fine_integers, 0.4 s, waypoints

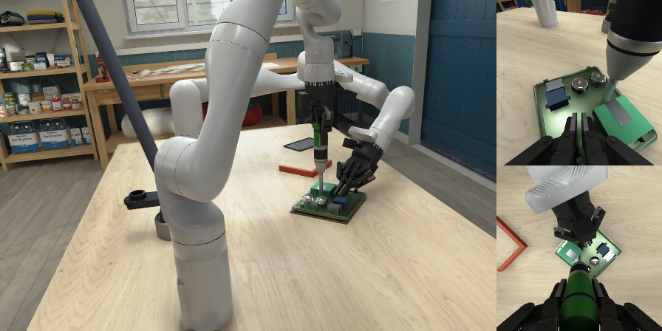R 403 56 954, 1 0 -100, 1 -100 0, 37. L 460 39 800, -70 -32 -64, -42 91 0, 6. Camera 71 -945 1265, 12 93 -34, 99 -16 -7
40321,5606,95425,-31376,-94,-175,3688,45976,3882,79978,4877,-22252,2331,634

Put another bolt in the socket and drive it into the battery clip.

40315,5613,95455,-31372,-52,-203,2833,46011,3947,79489,4936,-22307,2330,800
